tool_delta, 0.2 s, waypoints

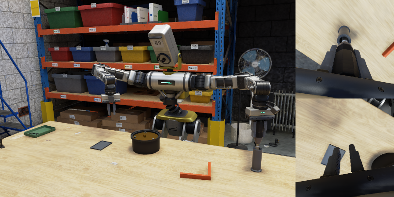R -234 439 1510, 1 100 0, 98 -1 22, 19. L 483 425 1070, 0 100 -1, -100 0 -9, 34. Base. Camera 602, -1 23 97, 100 3 0

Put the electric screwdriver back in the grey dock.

R500500500 L500500528500500500490
